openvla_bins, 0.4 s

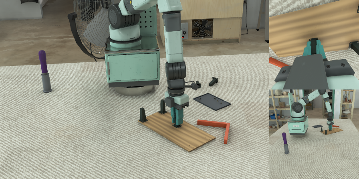R 175 128 1618, 7 92 40, -60 -28 75, 16. Camera 840, -4 -91 -42

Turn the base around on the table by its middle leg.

139 124 134 129 149 137 0
